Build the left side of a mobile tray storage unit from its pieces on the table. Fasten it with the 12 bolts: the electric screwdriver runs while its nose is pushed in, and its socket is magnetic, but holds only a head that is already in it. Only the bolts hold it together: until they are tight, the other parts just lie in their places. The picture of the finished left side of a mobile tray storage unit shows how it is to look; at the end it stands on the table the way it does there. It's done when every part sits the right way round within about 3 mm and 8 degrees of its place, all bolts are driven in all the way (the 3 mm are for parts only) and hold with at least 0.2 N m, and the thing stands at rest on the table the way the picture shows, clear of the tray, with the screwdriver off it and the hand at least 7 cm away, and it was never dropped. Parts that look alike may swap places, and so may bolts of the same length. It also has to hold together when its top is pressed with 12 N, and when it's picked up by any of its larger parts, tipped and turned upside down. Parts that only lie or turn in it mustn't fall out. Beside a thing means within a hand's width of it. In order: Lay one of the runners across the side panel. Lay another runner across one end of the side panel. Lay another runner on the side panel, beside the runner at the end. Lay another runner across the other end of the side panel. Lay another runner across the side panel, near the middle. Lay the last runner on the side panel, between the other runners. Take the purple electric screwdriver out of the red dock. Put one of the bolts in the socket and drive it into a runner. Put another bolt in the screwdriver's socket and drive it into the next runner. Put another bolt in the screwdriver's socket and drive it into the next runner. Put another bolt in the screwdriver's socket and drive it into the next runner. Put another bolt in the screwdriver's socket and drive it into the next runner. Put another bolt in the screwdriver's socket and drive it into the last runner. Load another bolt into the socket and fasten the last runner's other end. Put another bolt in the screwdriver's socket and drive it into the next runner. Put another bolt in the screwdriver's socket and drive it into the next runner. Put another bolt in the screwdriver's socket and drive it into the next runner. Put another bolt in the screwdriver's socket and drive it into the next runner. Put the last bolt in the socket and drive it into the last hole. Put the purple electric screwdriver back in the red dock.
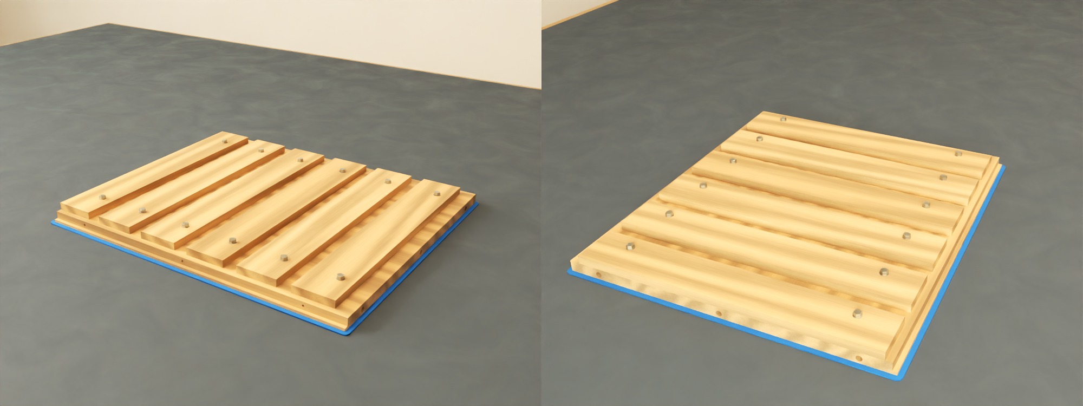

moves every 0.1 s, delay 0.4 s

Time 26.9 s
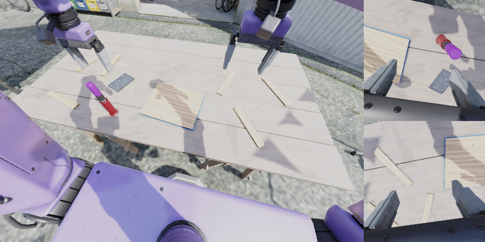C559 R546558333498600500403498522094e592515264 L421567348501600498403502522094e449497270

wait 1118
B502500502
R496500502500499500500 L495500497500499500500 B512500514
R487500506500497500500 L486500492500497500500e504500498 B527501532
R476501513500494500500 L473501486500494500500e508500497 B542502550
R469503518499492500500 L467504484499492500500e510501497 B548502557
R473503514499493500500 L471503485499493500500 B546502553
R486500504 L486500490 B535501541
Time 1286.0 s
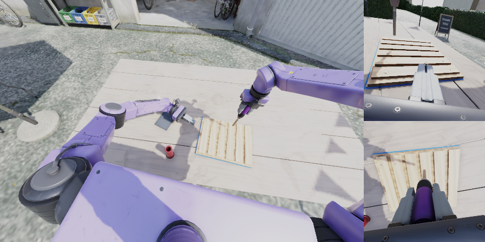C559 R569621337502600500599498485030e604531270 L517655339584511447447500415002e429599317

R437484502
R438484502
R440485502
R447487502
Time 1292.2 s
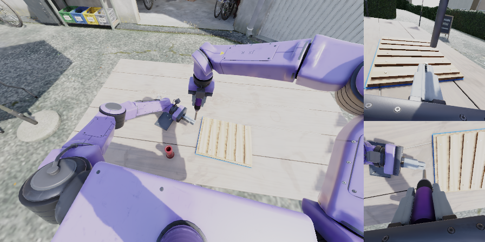C559 R517609339502600500599498485030e574527283 L517655339584511447447500415002e429599317

R501514502
R500511501
R500509500
R500507500
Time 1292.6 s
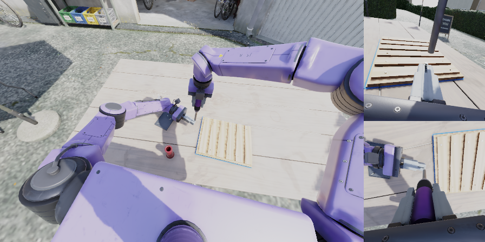C559 R517613340502600500599498485030e574530285 L517655339584511447447500415002e429599317

R501506500
R501506500
hold
R500504499
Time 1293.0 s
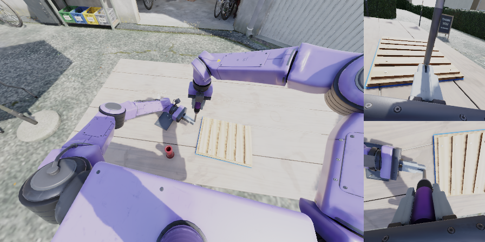C559 R517616340502600500599498485030e573531286 L517655339584511447447500415002e429599317

hold
hold
hold
R501501500
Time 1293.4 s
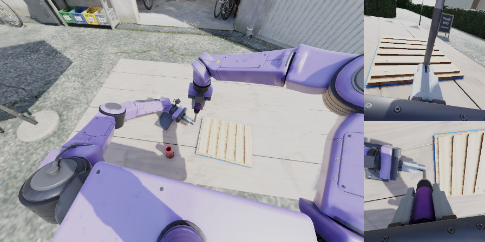C559 R517617341502600500599498485030e573531286 L517655339584512447447500415002e429599317

R501499500
R501498500
R500498499
hold
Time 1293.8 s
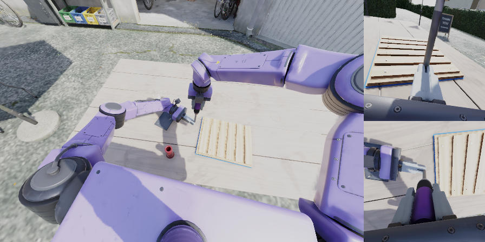C559 R517617340502600500599498485030e573531286 L517655339584512447447500415002e429599317

hold
hold
R500500500
hold
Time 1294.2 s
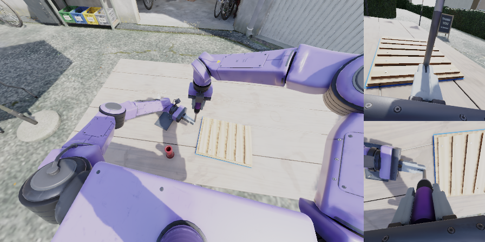C559 R517617340502600500599498485030e573531286 L517655339584511447447500415001e429599317

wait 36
L500499500500500499518
L500499500500500500500
hold
R501493499 L495500502
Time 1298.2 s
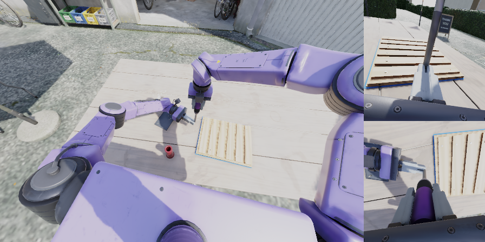C559 R517617340502600500599498485030e573531286 L517655339584511447447500415002e429599317

R502484498 L486499507501500501500
R513483490 L475501511505496508500
R527491479 L466505512511491519500
R543501469 L460510509516487530500e441450500
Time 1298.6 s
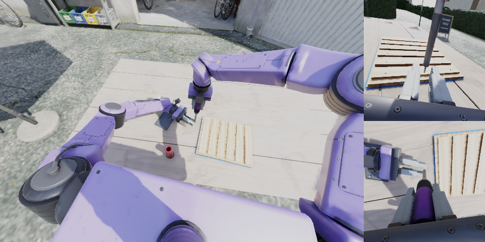C560 R517617340502600500599498485030e574531286 L517655339584511447447500415020e428599317

R552506463 L456512507518485537487
R556508461e547490467 L454512506518484540500
R556510460 L453511507517483541500
R555511461 L452510507515483542500
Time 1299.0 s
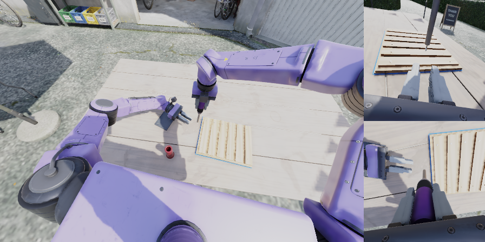C560 R524613335502600501599498485030e582527281 L508656343584530456454500411020e417590317

R555510461 L451509506513483543500e521418506
R555510462 L449508506510483544500
R556510462 L447507506508483545500
R556511461 L445506506506482546500
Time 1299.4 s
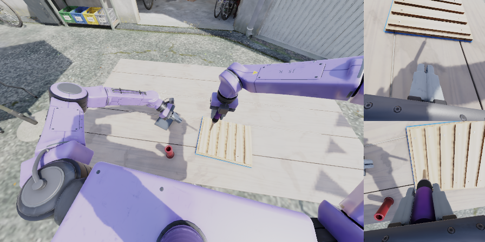C559 R542616323502600501599498485030e597524269 L493660345566572480471500404004e405568316

R557510461 L443504506504482546500
R556510460 L447502505502483544500
R555510461e528516439 L453501503500486539500
R550510464 L465500502499489531500
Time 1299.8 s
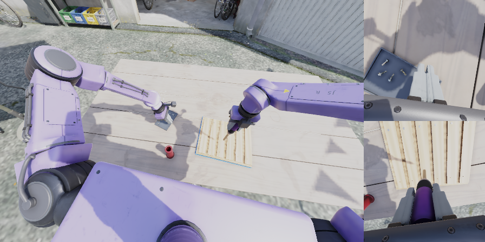C559 R561621310502600501599498485030e611526255 L476663346526597498491500400004e425542319

R544509469 L476500501499492522500e545508493
R534506475e519531455 L487500500499495513500
R524504482e525558461
R514503489e523564471
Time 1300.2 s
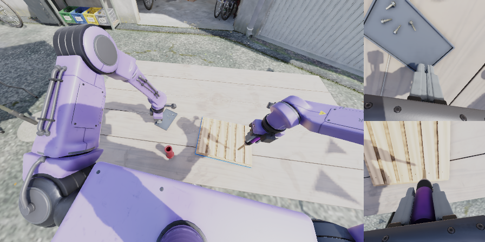C559 R579624297501600501599499485030e621531235 L459663347481598500508501400004e453535316

R507502495
hold
hold
hold
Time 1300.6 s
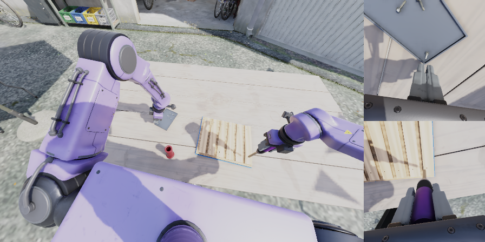C559 R588626290501600501599499485030e629546220 L456664347470595498513502401004e460536315

hold
L500500500
hold
hold
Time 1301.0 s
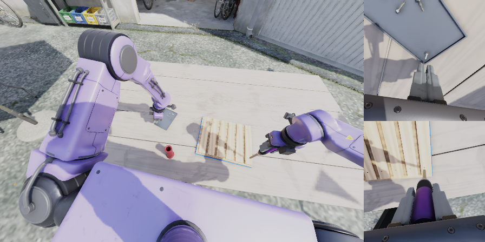C560 R589626290502600500599498485030e630550219 L457663347470595498512502401004e460536315

hold
hold
hold
hold
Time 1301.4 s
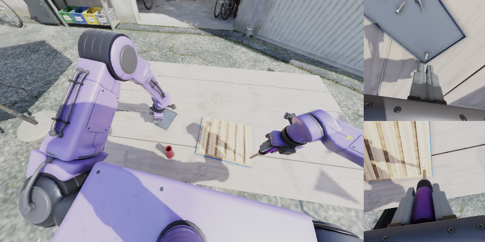C559 R589626290502600500599498485030e630550219 L456663347470595498512502401004e460536315

hold
hold
hold
hold
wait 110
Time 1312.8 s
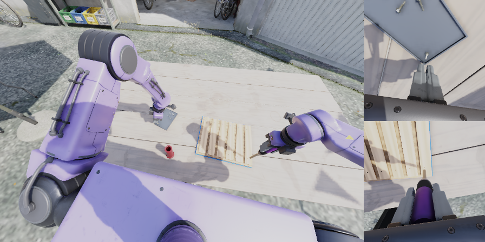C559 R589626290502600500599498485030e630550219 L456663347470595498512502401004e460536315

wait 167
L500501500
R500501500 L500504499
R500504501 L499509499
R500509502 L499515499
R500511502 L499517500
R500511502 L500515500
R500508501 L501510500
R500506501 L502505500
R500504500 L504501500
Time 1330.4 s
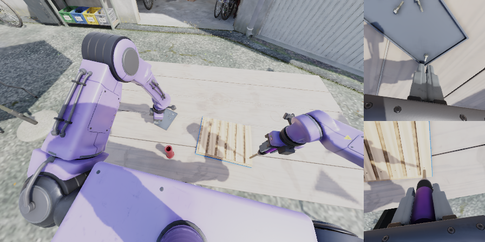C559 R589628290502600500599498485030e630550221 L456667347470595498512501401004e461540316

R500503500 L505500501
R500502500 L506500501
R500502500 L506500501
L506500501
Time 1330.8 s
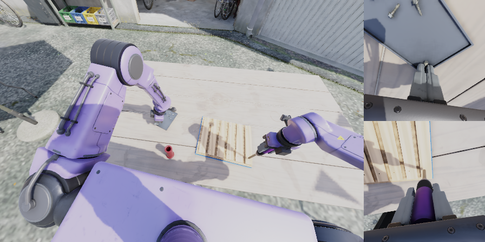C559 R589631291502600500599498485030e630551222 L457670347470595498512501401004e462542317

L505500500
L505500500
L505500500
L506500501
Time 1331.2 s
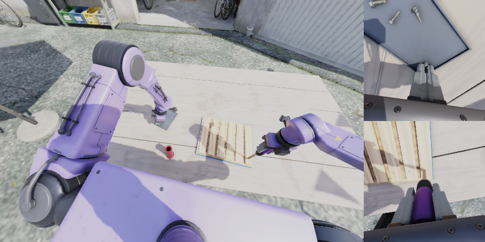C559 R589632291502600500599498485030e630551222 L459670347470595498512502401004e463542316

L506500501
L505501501500500499500
L503501500500500496500
L501502500501500494500
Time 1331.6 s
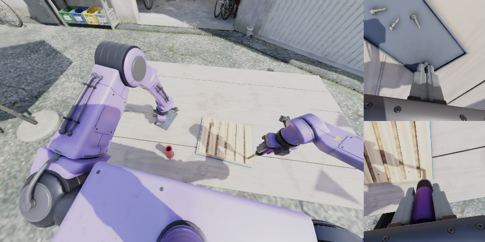C559 R589632291502600500599498485030e630551222 L460670347470595498512502401004e464543316

L500502500501500492500
L500502500502500491500
L500502500501500490500
L500502500501500490500
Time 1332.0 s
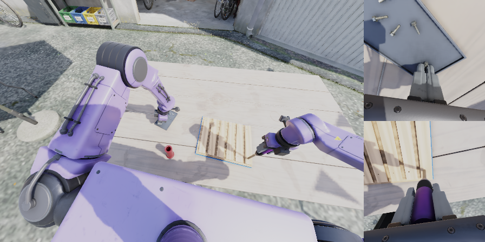C559 R589632291502600500599498485030e630551222 L462670348472596498512501401004e462542317

L500502500501500491500
L499502500501500492500
L499502500501500493500
L499502500501499494500
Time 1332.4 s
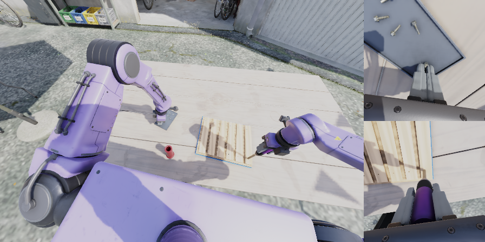C559 R589632291502600500599498485030e630551222 L462671348482598499513502401004e456541318

L499502500501500495500
hold
hold
hold
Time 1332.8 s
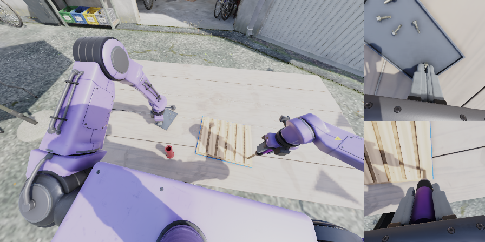C559 R589632291502600500599498485030e630551222 L462671348492600501513502401004e450540319

hold
hold
hold
hold
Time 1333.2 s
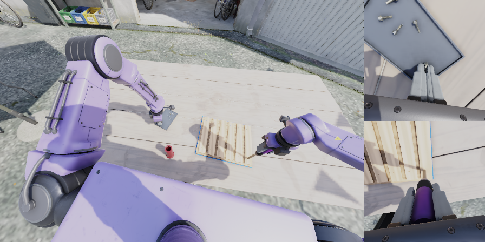C559 R589632291502600500599498485030e630551222 L462671348496600501513502401004e448540319

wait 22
L500502500499499500495
R500500500
R500501500
R500502500 L499502500500500500500
R500504500
R500505500
R500506500 L499501500
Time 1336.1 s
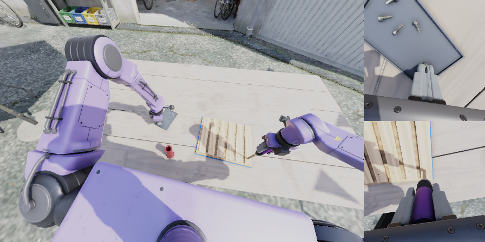C559 R589632291502600500599498485030e630551222 L462671348496600501513501401002e448540320

R500506500 L500495500
L502487499500501500500
L513483499501504492500
R501504500 L528483498501509481500
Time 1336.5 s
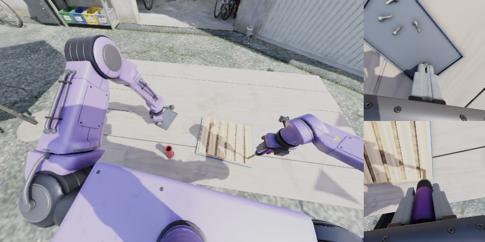C559 R589633291502600500599498485030e631551223 L462672348496600501513502401002e448540320

L542487496501514470500
L551490495500517464500e410531502
L554491495499518461500
R500504500 L554490495497518460500
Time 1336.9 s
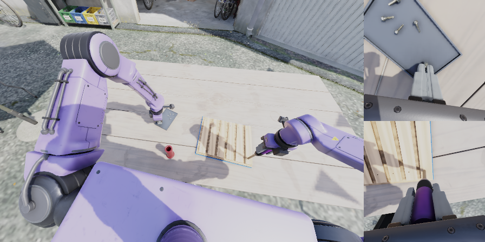C559 R589634291502600500599498485030e631551223 L464668348500600502511502401002e443537318

L552489495495517460500
L550488494493517460500
L549487494491517461500
L548487492489517461500
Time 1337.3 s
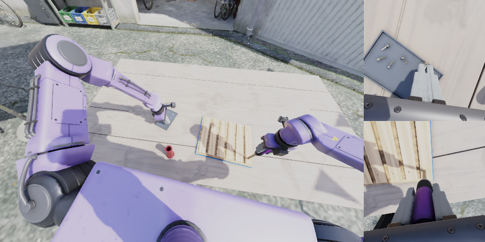C559 R589634291502600500599498485030e631551223 L481665345538592497492500400002e416550319

R501505500 L547486491487517461500
L546486491485517462500
L541487492485515467500
L535489492486513472500
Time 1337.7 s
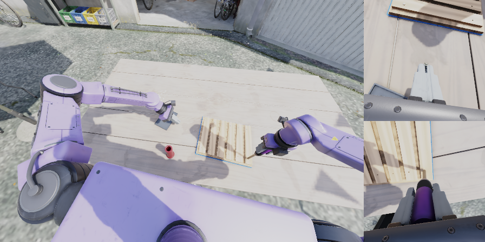C559 R589634291502600500599498485030e631551223 L497661343571567479472500404002e407576317

L526492493489510480500
L518495495492507486500
L510497497
hold
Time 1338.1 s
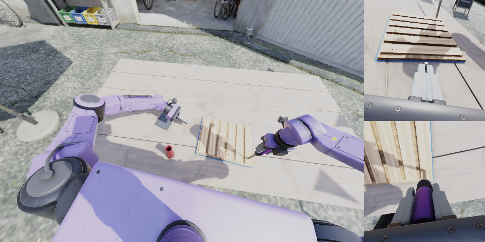C559 R589634291502600500599498485030e631551223 L511656341585529456454500411002e420594317

R500505499
hold
hold
hold
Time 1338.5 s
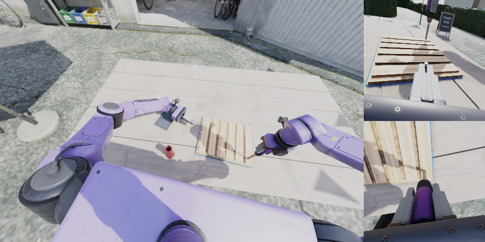C559 R589634291502600500599498485030e631551223 L517654339584511447447500415002e428599317

hold
hold
R501505500
hold
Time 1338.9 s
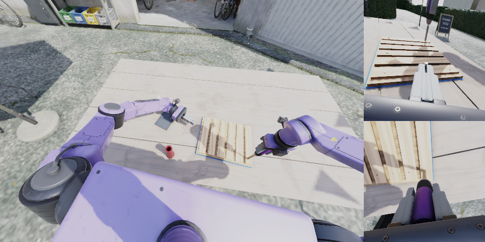C559 R589634291502600500599498485030e631551223 L517654339584511447447500415002e428599317

hold
hold
hold
R500505500
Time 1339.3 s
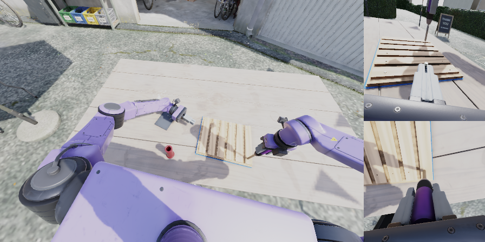C559 R589634291502600500599498485030e631551223 L517654339584511447447500415002e428599317

hold
hold
hold
R501505500
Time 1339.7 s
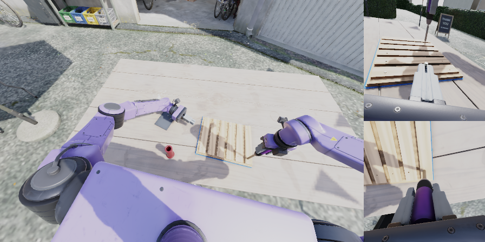C559 R589635291502600500599498485030e631551223 L517654339584511447447500415002e428599317

hold
hold
hold
hold
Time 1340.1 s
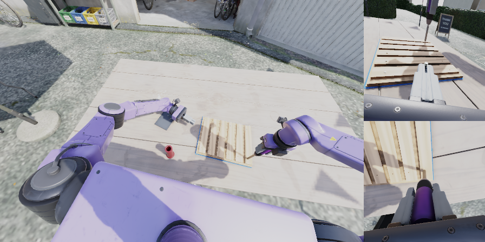C559 R589635291502600500599498485030e631551224 L517654339584511447447500415002e428599317

hold
hold
hold
hold
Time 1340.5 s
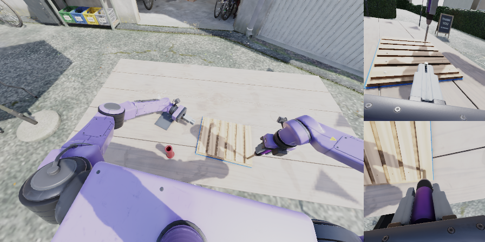C559 R589635291502600500599498485030e631551224 L517654339584511447447500415002e428599317

hold
hold
hold
hold
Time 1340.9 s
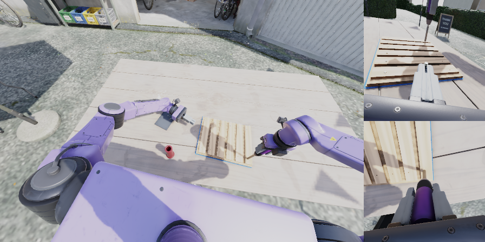C559 R589635291502600500599498485030e631551224 L517654339584511447447500415002e428599317

hold
hold
hold
hold
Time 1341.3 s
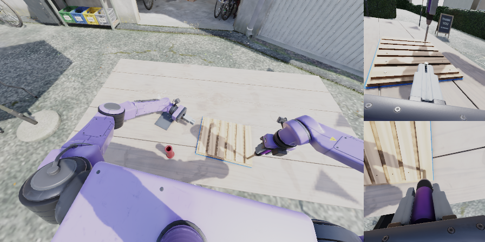C559 R589635291502600500599498485030e631551224 L517654339584511447447500415002e428599317

hold
hold
hold
hold
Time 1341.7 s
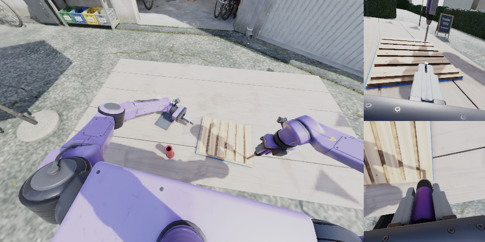C559 R589635291502600500599498485030e631551224 L517654339584511447447500415002e428599317

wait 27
R501502500
R500500500
R500497500
R499493501
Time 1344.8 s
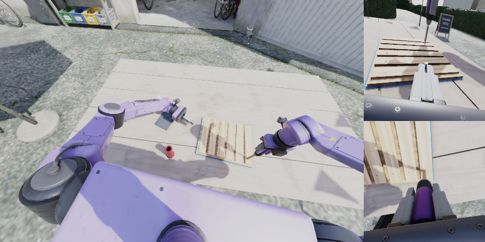C559 R589635291502600500599498485030e631551224 L517654339584511447447500415002e428599317

R494484504
R486475509
R472473519 L500500500
R458478527
